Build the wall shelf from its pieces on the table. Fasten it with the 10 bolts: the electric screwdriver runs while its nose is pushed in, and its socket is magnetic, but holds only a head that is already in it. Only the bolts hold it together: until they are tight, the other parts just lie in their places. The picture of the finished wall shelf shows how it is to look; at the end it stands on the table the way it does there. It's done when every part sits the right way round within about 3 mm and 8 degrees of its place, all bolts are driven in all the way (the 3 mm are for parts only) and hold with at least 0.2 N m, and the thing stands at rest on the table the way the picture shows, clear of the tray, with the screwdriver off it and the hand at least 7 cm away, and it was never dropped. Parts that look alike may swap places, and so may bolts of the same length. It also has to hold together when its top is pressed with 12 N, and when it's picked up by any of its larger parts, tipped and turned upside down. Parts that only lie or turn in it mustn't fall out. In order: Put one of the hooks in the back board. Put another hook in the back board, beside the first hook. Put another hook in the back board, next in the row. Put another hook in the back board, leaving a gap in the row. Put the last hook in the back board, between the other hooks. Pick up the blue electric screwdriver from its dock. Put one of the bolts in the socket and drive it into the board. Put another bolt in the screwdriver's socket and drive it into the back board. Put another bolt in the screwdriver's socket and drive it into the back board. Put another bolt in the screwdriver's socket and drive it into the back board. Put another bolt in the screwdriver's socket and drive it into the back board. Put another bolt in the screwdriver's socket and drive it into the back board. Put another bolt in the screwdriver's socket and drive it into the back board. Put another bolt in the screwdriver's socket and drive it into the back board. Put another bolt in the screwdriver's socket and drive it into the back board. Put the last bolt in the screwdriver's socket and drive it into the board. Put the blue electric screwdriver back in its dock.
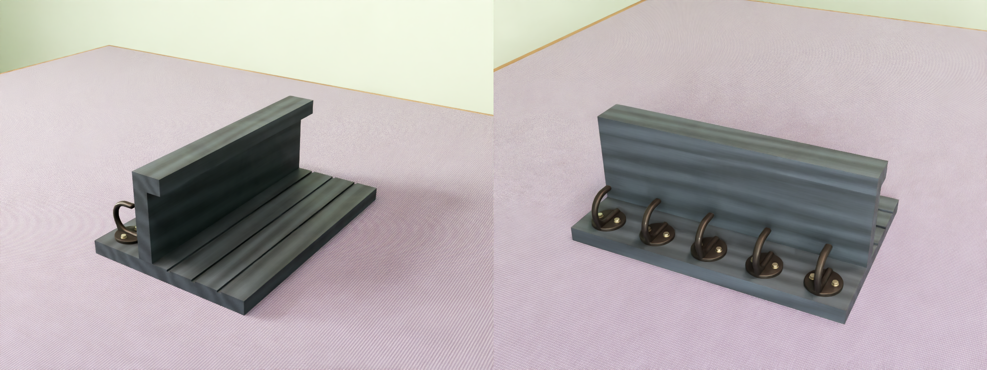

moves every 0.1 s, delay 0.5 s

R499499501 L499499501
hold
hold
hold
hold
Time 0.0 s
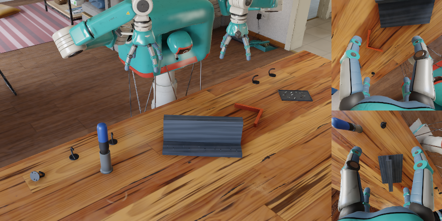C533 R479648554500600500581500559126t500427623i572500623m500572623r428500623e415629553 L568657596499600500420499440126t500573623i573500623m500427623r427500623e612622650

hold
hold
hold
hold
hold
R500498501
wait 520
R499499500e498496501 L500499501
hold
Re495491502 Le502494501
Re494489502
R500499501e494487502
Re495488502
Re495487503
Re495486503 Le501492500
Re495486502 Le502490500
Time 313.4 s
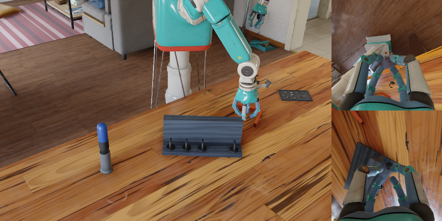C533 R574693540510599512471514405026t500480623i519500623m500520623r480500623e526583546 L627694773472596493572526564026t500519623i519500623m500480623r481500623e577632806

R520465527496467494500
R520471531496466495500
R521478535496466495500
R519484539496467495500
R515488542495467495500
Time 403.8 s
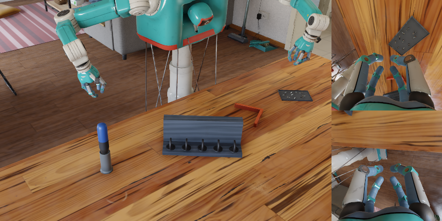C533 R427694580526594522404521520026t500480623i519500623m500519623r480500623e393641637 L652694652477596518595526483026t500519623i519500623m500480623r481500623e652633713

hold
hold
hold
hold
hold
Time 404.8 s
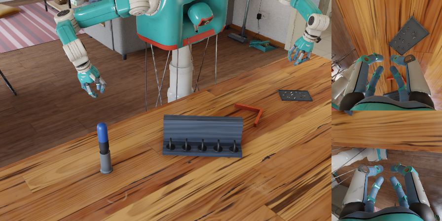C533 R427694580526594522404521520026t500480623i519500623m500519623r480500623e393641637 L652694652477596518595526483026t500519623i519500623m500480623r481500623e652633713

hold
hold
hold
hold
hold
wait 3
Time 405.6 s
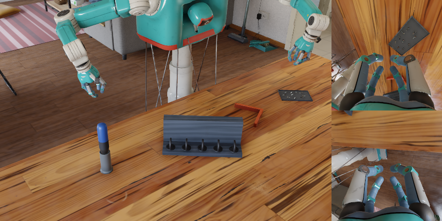C533 R427694580526594522404521520026t500480623i519500623m500519623r480500623e393641637 L652694652477596518595526483026t500519623i519500623m500480623r481500623e652633713

hold
hold
hold
hold
hold
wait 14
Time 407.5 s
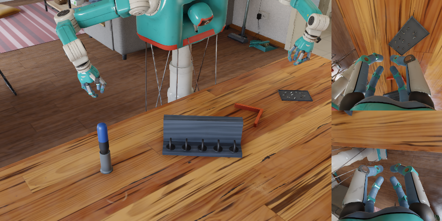C533 R427694580526594522404521520026t500480623i519500623m500519623r480500623e393641637 L652694652477596518595526483026t500519623i519500623m500480623r481500623e652633713

hold
hold
hold
hold
hold
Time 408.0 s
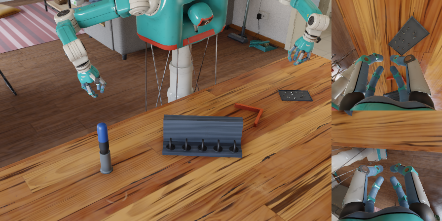C533 R427694580526594522404521520026t500480623i519500623m500519623r480500623e393641637 L652694652477596518595526483026t500519623i519500623m500480623r481500623e652633713

hold
hold
hold
hold
hold
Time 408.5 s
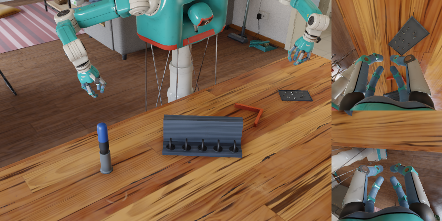C533 R427694580526594522404521520026t500480623i519500623m500519623r480500623e393641637 L652694652477596518595526483026t500519623i519500623m500480623r481500623e652633713

hold
hold
hold
hold
hold
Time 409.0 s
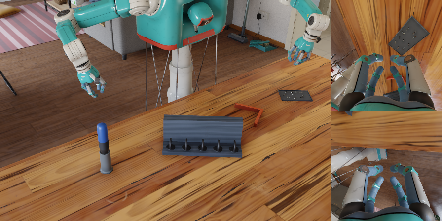C533 R427694580526594522404521520026t500480623i519500623m500519623r480500623e393641637 L652694652477596518595526483026t500519623i519500623m500480623r481500623e652633713

hold
hold
hold
hold
hold
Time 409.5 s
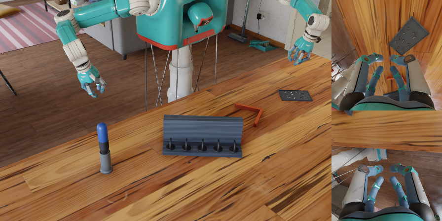C533 R427694580526594522404521520026t500480623i519500623m500519623r480500623e393641637 L652694652477596518595526483026t500519623i519500623m500480623r481500623e652633713

hold
hold
hold
hold
hold
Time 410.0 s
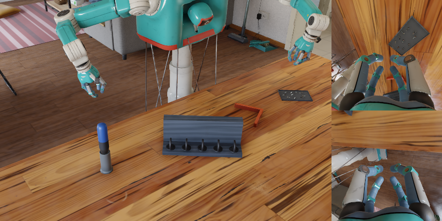C533 R427694580526594522404521520026t500480623i519500623m500519623r480500623e393641637 L652694652477596518595526483026t500519623i519500623m500480623r481500623e652633713

hold
hold
hold
hold
hold
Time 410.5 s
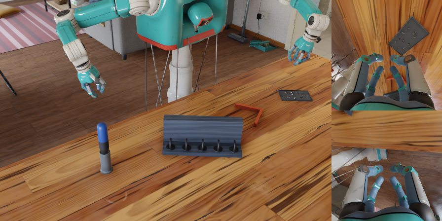C533 R427694580526594522404521520026t500480623i519500623m500519623r480500623e393641637 L652694652477596518595526483026t500519623i519500623m500480623r481500623e652633713

hold
hold
hold
hold
hold
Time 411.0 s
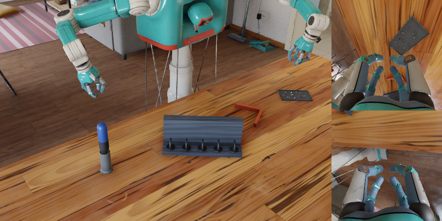C533 R427694580526594522404521520026t500480623i519500623m500519623r480500623e393641637 L652694652477596518595526483026t500519623i519500623m500480623r481500623e652633713

hold
hold
hold
hold
hold
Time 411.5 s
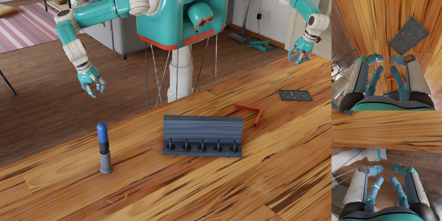C533 R427694580526594522404521520026t500480623i519500623m500519623r480500623e393641637 L652694652477596518595526483026t500519623i519500623m500480623r481500623e652633713

hold
hold
hold
hold
hold
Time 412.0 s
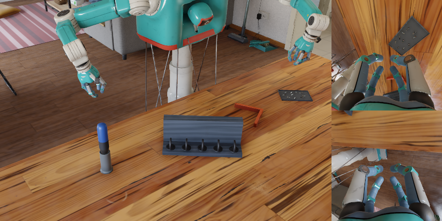C533 R427694580526594522404521520026t500480623i519500623m500519623r480500623e393641637 L652694652477596518595526483026t500519623i519500623m500480623r481500623e652633713

hold
hold
hold
hold
hold
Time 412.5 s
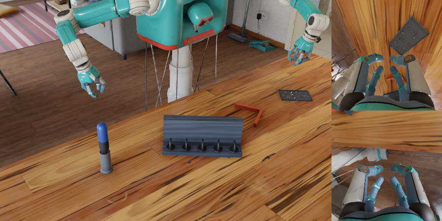C533 R427694580526594522404521520026t500480623i519500623m500519623r480500623e393641637 L652694652477596518595526483026t500519623i519500623m500480623r481500623e652633713

hold
hold
hold
hold
hold
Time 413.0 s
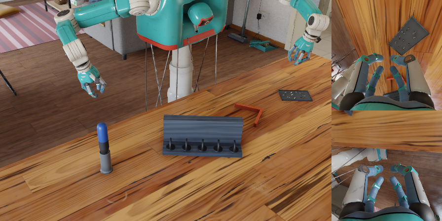C533 R427694580526594522404521520026t500480623i519500623m500519623r480500623e393641637 L652694652477596518595526483026t500519623i519500623m500480623r481500623e652633713

hold
hold
hold
hold
hold
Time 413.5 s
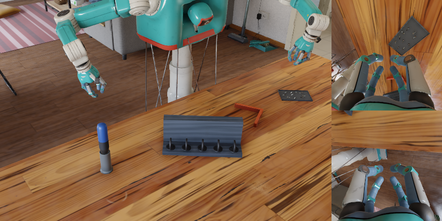C533 R427694580526594522404521520026t500480623i519500623m500519623r480500623e393641637 L652694652477596518595526483026t500519623i519500623m500480623r481500623e652633713

hold
hold
hold
hold
hold
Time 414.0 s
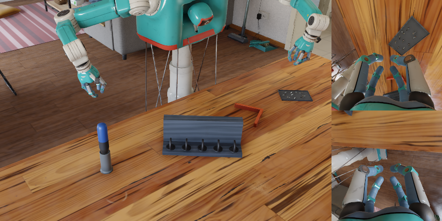C533 R427694580526594522404521520026t500480623i519500623m500519623r480500623e393641637 L652694652477596518595526483026t500519623i519500623m500480623r481500623e652633713

hold
hold
hold
hold
hold
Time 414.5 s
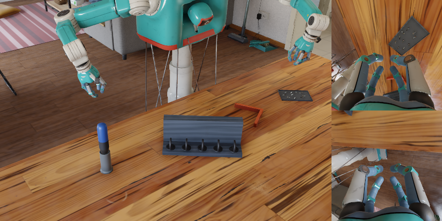C533 R427694580526594522404521520026t500480623i519500623m500519623r480500623e393641637 L652694652477596518595526483026t500519623i519500623m500480623r481500623e652633713

hold
hold
hold
hold
hold
